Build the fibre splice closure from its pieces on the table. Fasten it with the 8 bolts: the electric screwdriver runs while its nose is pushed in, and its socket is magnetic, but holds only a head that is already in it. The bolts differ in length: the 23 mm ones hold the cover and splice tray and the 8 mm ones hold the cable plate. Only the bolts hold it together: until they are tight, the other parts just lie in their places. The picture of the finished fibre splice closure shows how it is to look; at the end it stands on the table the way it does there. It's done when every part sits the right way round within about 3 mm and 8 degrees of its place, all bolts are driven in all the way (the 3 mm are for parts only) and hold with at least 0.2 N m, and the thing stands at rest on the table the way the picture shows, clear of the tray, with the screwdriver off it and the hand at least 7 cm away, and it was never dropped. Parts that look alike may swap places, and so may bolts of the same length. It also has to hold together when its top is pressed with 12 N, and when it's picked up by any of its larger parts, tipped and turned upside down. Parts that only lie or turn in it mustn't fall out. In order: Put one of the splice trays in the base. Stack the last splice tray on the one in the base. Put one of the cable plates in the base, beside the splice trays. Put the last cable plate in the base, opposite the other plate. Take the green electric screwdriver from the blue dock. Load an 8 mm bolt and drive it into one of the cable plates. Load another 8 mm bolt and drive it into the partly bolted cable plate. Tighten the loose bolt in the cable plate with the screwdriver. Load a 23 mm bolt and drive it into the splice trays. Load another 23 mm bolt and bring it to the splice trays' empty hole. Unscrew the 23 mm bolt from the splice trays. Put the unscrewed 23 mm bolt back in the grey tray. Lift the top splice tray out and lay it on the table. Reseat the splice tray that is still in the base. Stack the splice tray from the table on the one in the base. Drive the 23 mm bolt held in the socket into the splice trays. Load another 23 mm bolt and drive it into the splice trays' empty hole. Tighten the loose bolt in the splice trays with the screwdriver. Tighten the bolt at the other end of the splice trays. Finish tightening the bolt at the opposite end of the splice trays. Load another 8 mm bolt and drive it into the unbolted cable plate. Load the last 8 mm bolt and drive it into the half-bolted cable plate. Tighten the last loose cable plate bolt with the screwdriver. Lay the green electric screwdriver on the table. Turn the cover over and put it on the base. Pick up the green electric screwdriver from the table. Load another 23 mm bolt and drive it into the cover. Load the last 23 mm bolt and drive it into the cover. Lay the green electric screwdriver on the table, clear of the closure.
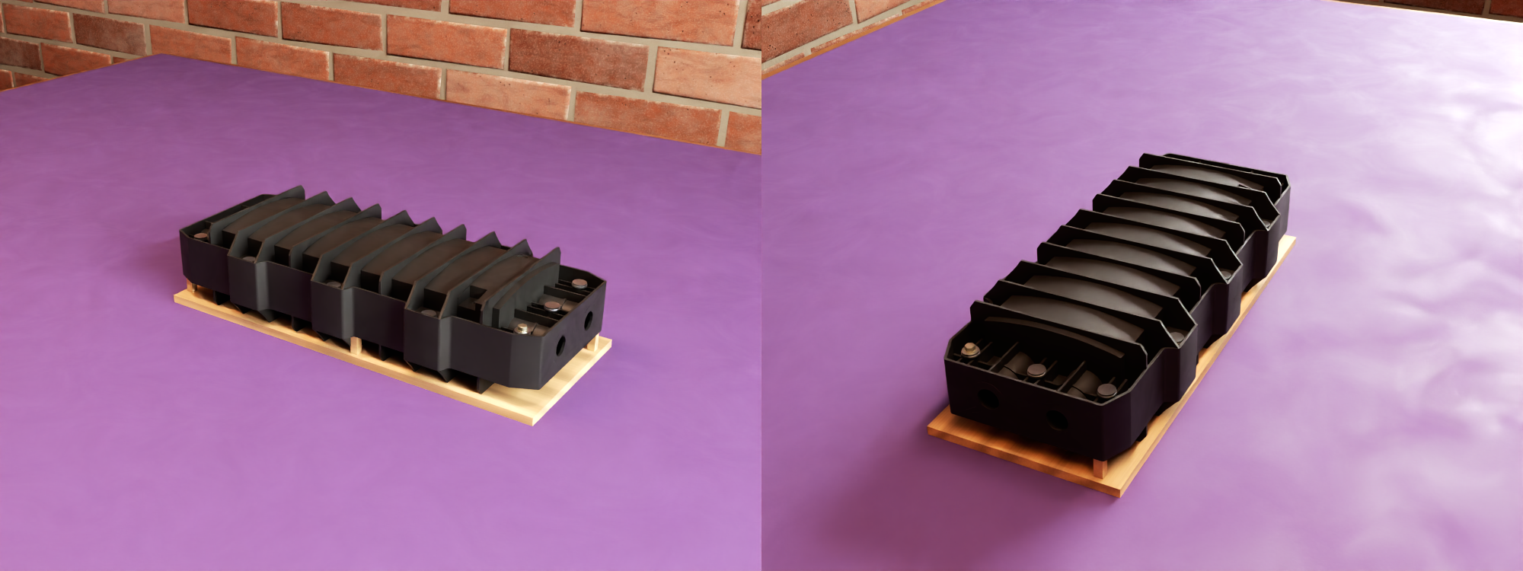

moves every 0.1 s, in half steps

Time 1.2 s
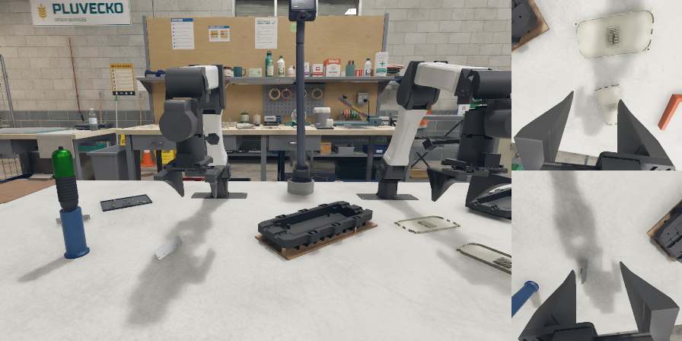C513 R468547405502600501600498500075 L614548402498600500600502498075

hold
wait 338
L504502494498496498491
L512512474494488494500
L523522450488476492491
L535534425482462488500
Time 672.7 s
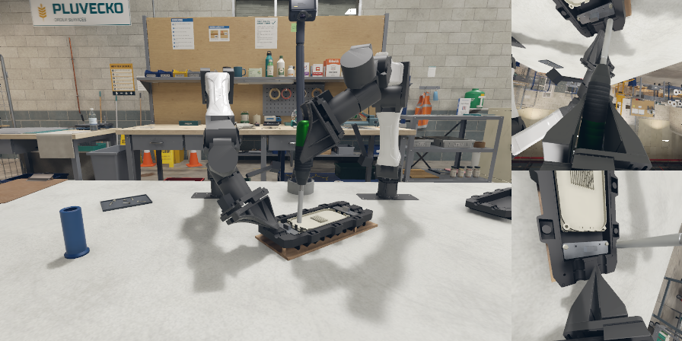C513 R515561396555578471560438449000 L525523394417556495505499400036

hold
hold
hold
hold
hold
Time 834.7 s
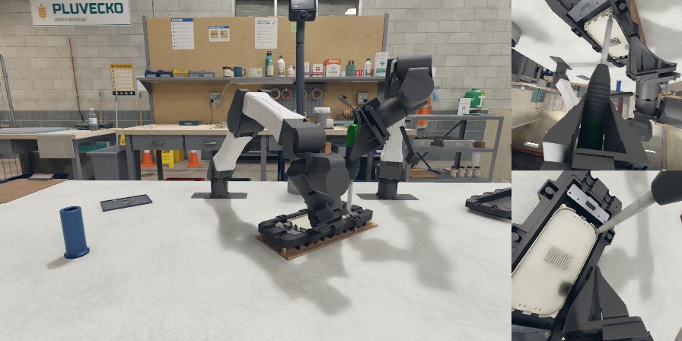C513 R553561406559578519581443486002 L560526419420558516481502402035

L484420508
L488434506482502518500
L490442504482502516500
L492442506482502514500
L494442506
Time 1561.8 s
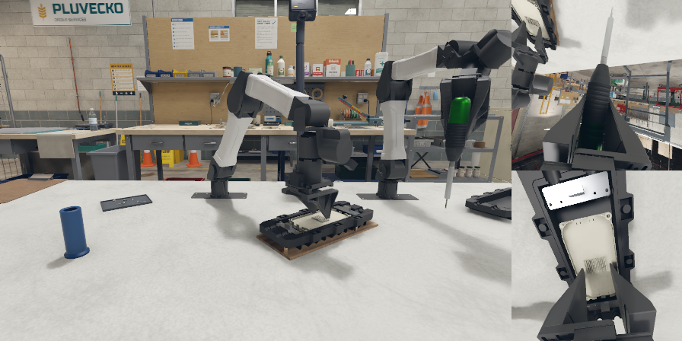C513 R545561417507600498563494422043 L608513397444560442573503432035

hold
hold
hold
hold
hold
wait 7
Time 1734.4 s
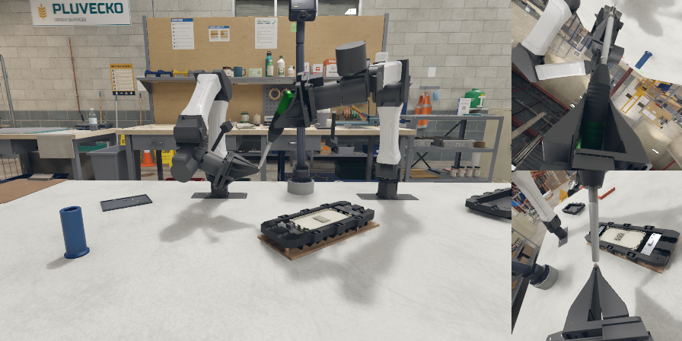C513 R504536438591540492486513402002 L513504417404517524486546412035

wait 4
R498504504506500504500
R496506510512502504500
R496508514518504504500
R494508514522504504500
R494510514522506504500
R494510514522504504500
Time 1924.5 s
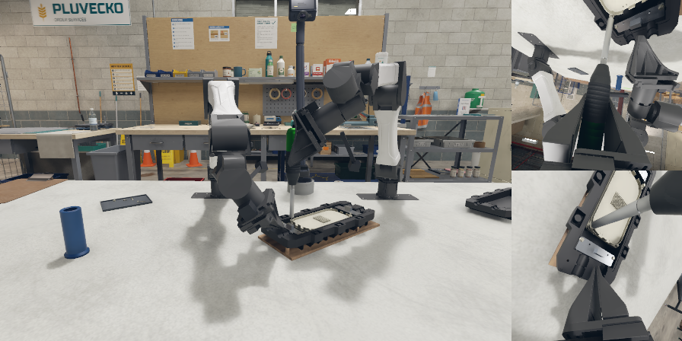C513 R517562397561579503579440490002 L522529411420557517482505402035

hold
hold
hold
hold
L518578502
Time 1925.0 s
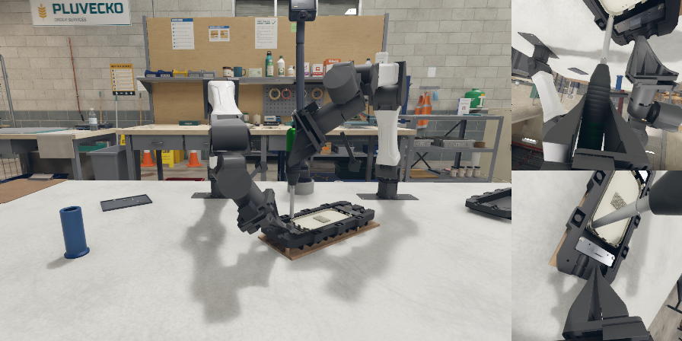C513 R517562397561579503579440490002 L522529411420557518482505402035

hold
L518578502
L518580502
hold
hold
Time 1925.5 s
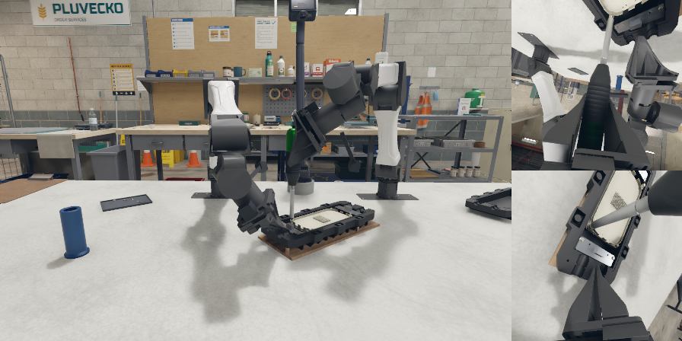C513 R517562397561579503579440490002 L522529411420557518482505402035

hold
hold
hold
L518578500
hold
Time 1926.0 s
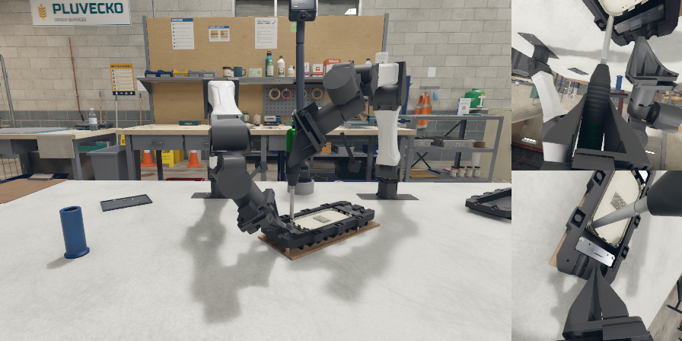C513 R517562397561579503579440490002 L522529411420557518482505402035

hold
hold
hold
hold
hold
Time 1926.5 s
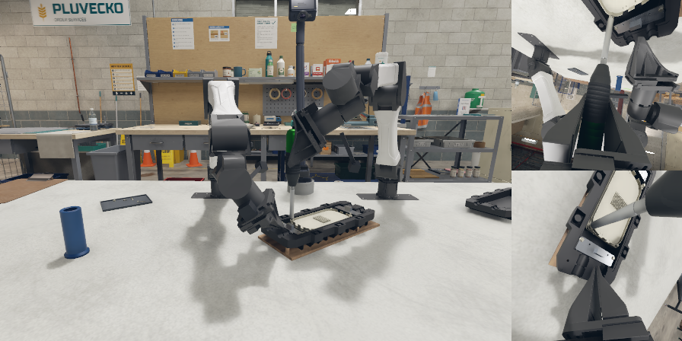C513 R517562397561579503579440490002 L522529410420557518482506402035

hold
hold
hold
hold
hold
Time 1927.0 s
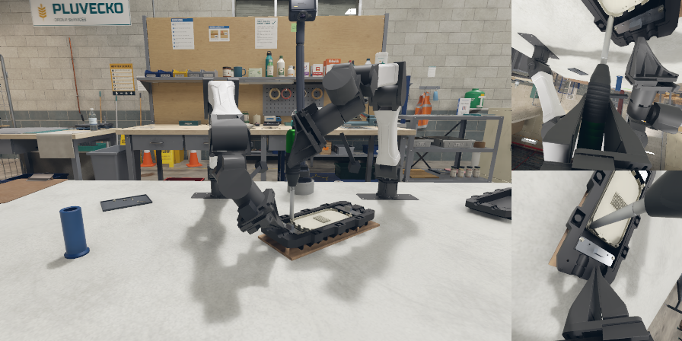C513 R517562397561579503579440490002 L522530410420557518482506402035

hold
hold
hold
hold
hold
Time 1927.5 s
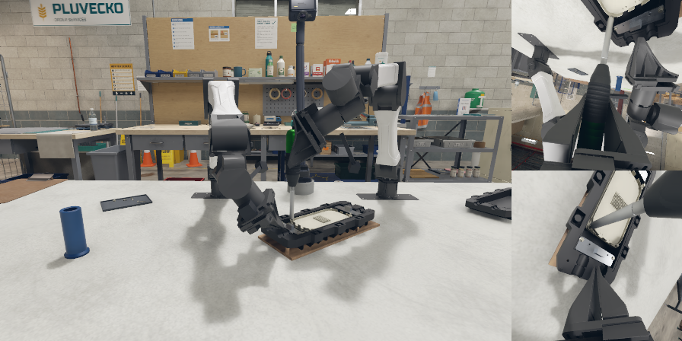C513 R517562397561579503579440490002 L522530410420557518482506402035

hold
hold
hold
hold
hold
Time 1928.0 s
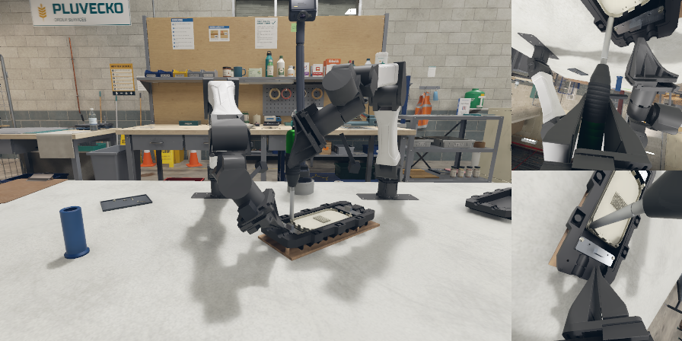C513 R517562397561579503579440490002 L522530410420557518482506402035

hold
hold
hold
hold
hold
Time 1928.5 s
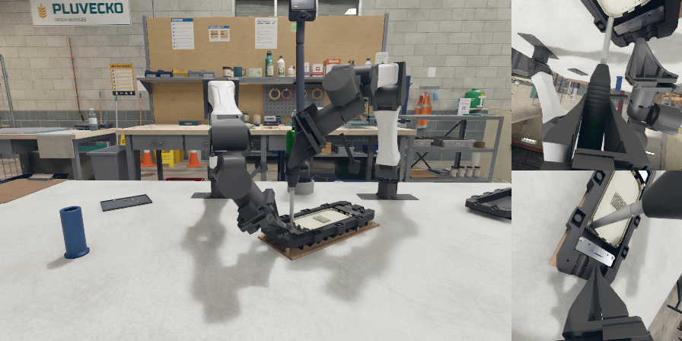C513 R517562397561579503579440490002 L522530410420557518482506402035

hold
hold
hold
hold
L520574502
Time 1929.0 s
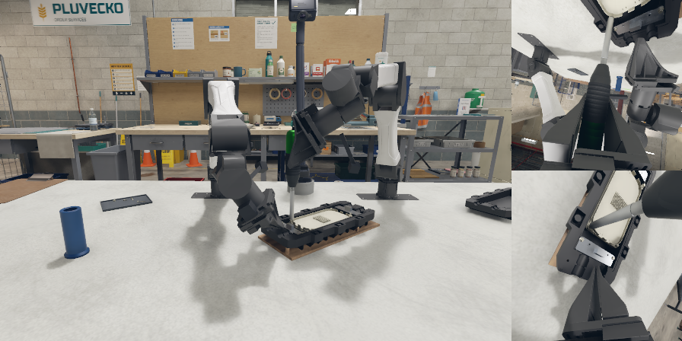C513 R517562397561579503579440490002 L522530410420557518482506402035

hold
hold
L518574502
hold
hold
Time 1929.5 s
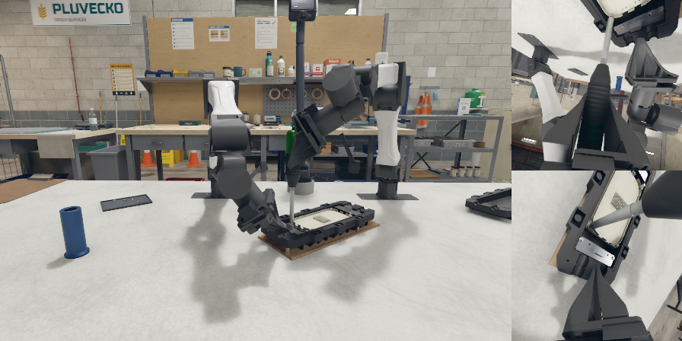C513 R517562397561579503579440490002 L522530410420557518482506402035

hold
hold
hold
hold
L518576502
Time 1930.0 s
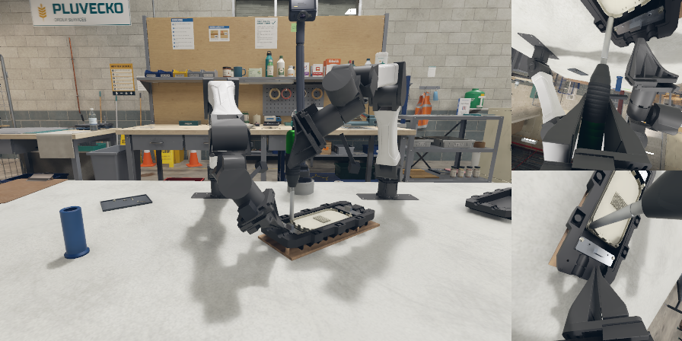C513 R517562397561579503579440490002 L522530410420557518482506402035

hold
hold
hold
hold
hold
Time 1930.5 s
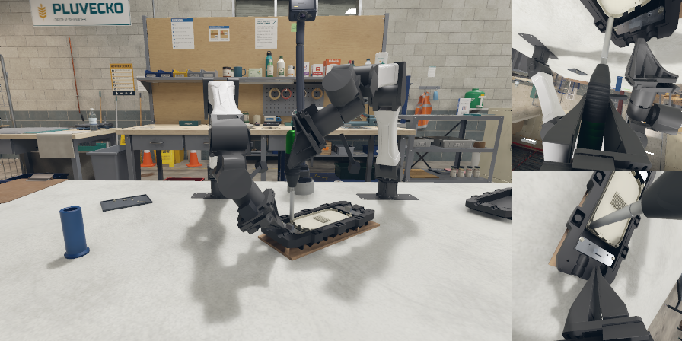C513 R517562397561579503579440490002 L522530410420557518482506402035

L518576502514496478500
hold
hold
hold
hold
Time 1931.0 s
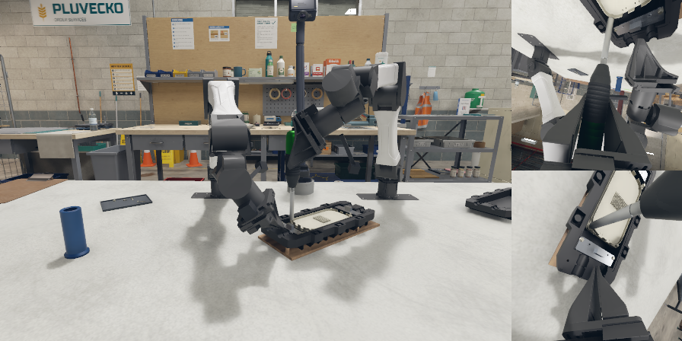C513 R517562397561579503579439490002 L522530410420557518482506402035

hold
hold
hold
L518576502
hold
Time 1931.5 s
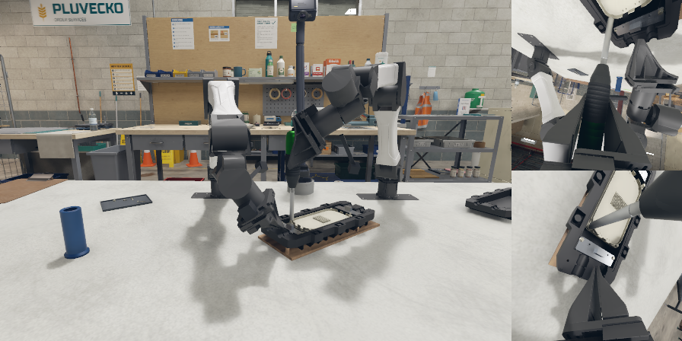C513 R517562397561579503579439490002 L522530410420557518482506402035

hold
hold
hold
hold
hold
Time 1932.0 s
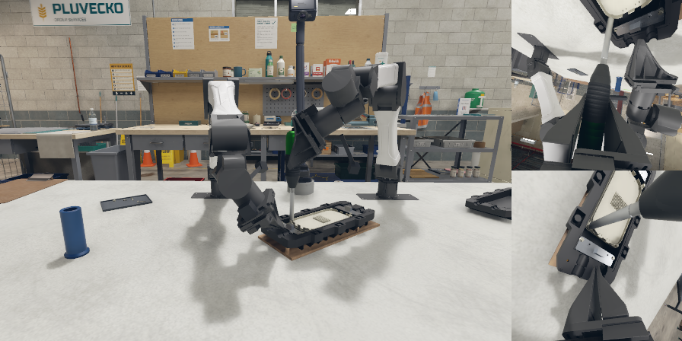C513 R517562397561579503579439490002 L522530410420557518483507402035

L518578502
hold
hold
hold
hold
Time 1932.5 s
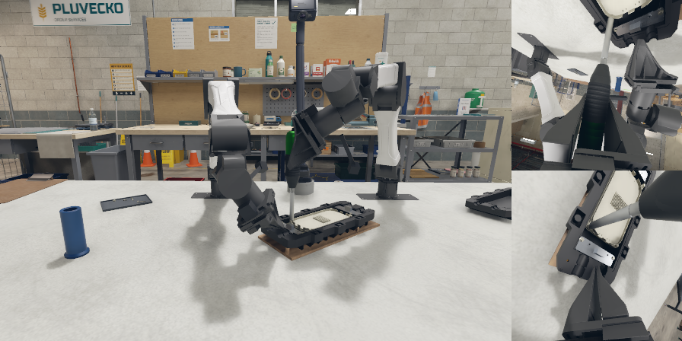C513 R517562397561579503579439490002 L522530410420557518483507402035

hold
hold
hold
hold
hold
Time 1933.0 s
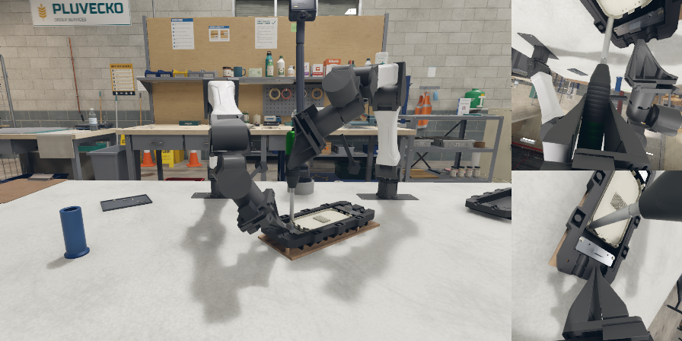C513 R517562397561579503579439490002 L522530410420557518483507402035

hold
hold
hold
hold
hold
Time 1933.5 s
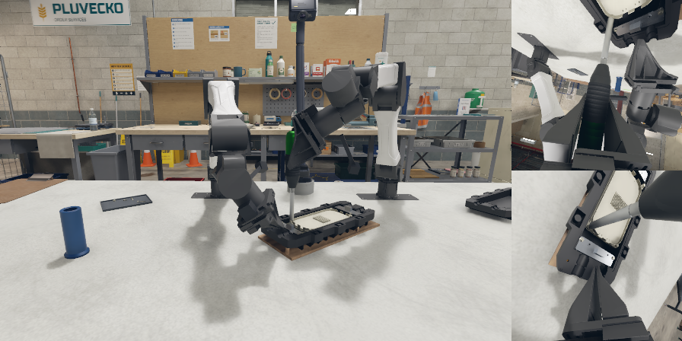C513 R517562397561579503579439490002 L522530410420557518483507402035

hold
hold
L518578502
hold
hold
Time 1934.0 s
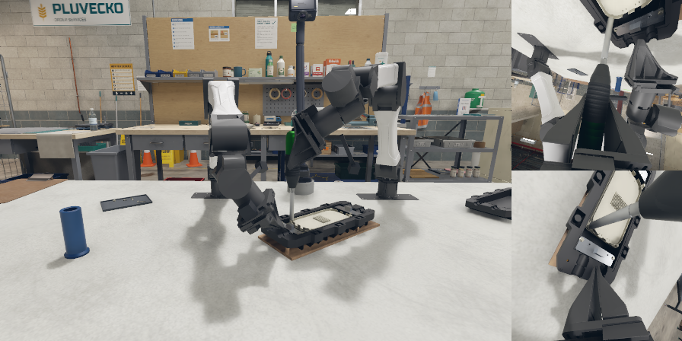C513 R517562397561579503579439490002 L522530410420557518483507402035

hold
hold
hold
hold
hold
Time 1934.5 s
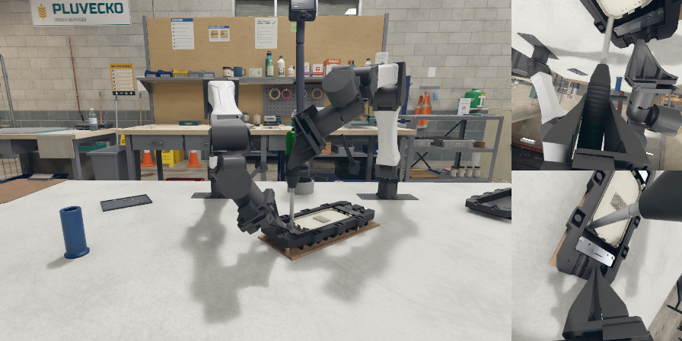C513 R517562397561579503579439490002 L522531410420557518483507402035

hold
hold
hold
hold
hold
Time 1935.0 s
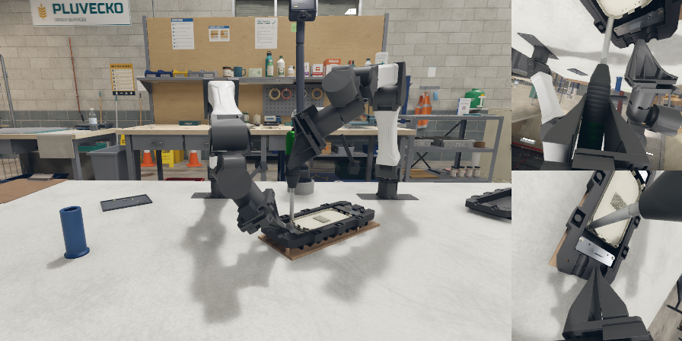C513 R517562397561579503579439490002 L522531410420557518483507402035

hold
hold
hold
hold
hold
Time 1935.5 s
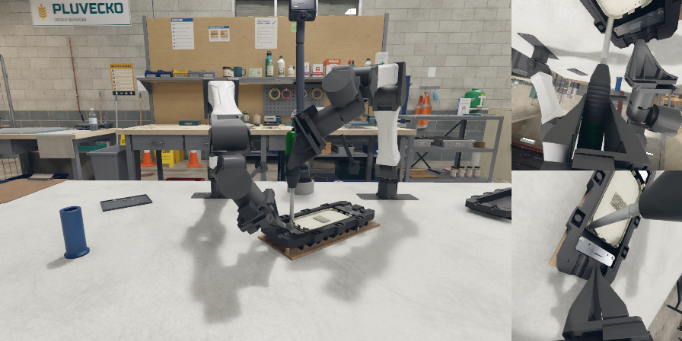C513 R517562397561579503579439490002 L522531410420557518483507402035

hold
hold
hold
hold
hold
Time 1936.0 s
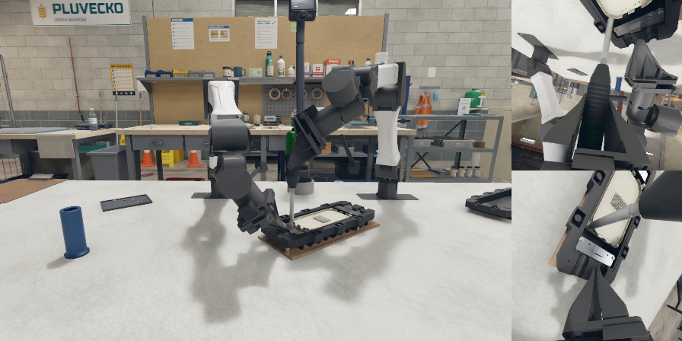C513 R517562397561579503579439490002 L522531410420557518483507402035

hold
hold
hold
hold
hold
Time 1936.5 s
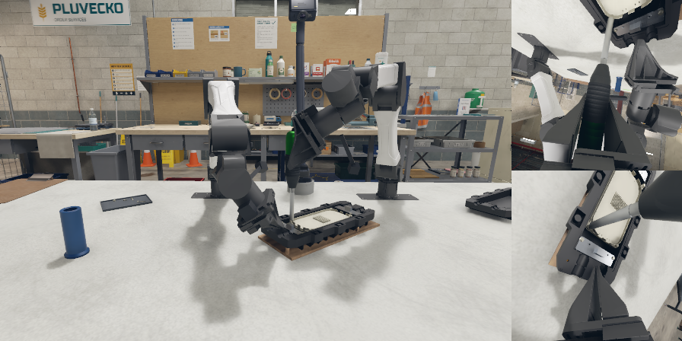C513 R517562397561579503579439490002 L522531410420557518483507402035

hold
hold
L514556502508498484500
L508520500502498492500
L502486500496500502500
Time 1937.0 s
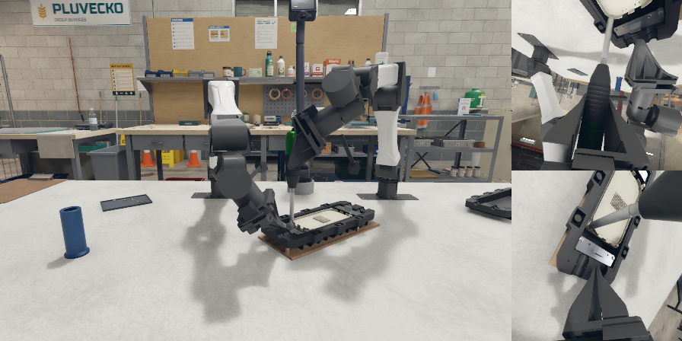C513 R517562397561579503579439490002 L522530410420557518483507402035

L502452502490502510500
L498426504486502516500
L492406506482504522500
L488392506479506528500
L486378508475508532500
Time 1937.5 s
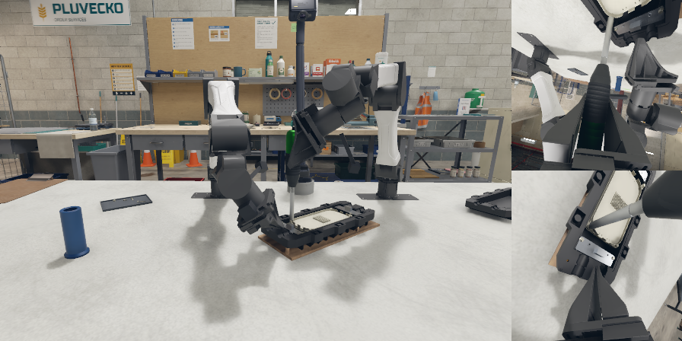C513 R517562397561579503579439490002 L522529410419556518483506402035

L486370508473508534500
L486366510
L490368510473508532500
L492380508475506528500
L494398506478504524500
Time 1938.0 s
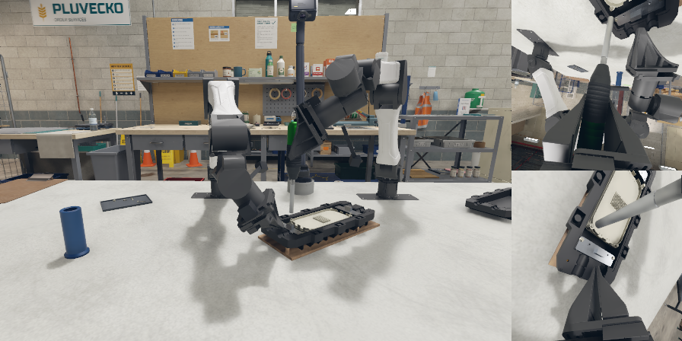C513 R517562397561579503579439490002 L523524411418555516482502402035

L494414506
L494418506482504520500
hold
hold
hold
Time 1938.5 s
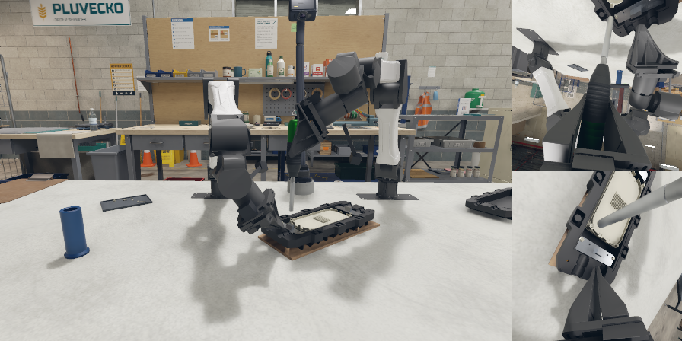C513 R517562397561579503579439490002 L523523411417554515482501402035

hold
hold
hold
hold
hold
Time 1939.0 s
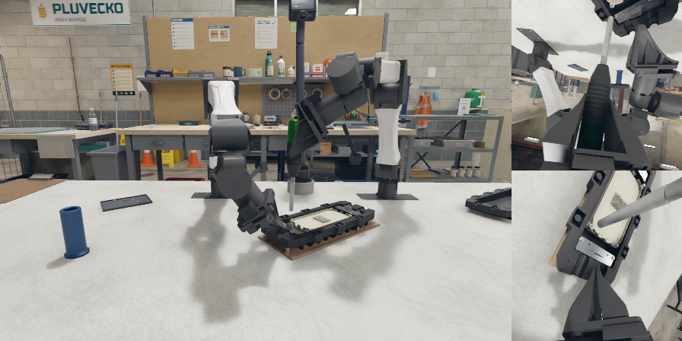C513 R517562397561579503579439490002 L523523411417554515482501402035

hold
hold
hold
hold
hold
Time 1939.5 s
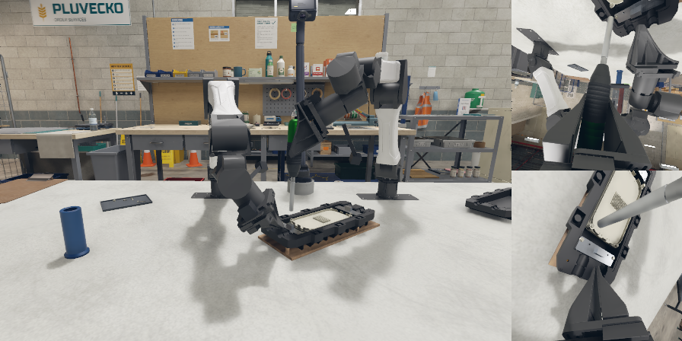C513 R517562397561579503579439490002 L523523411417554515482501402035

hold
hold
hold
hold
hold
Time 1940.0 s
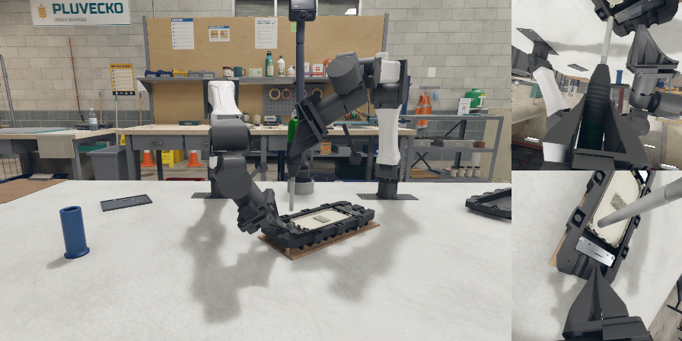C513 R517562397561579503579439490002 L523523411417554515482501402035

hold
hold
hold
hold
hold
